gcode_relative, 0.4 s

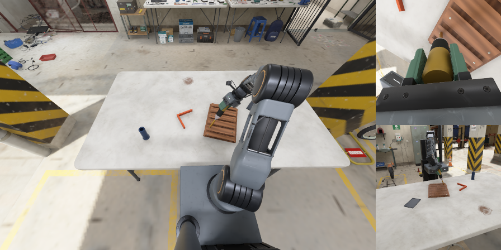R 519 -71 199, 5 45 -89, 44 -81 -39, 37. Base. Camera 11 164 773, 55 -2 -83, -3 -100 0

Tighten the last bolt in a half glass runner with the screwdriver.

G91 G1 X-5.3 Y-6.5 Z5.6 A0.9 B0.6 C-0.2 S27.8
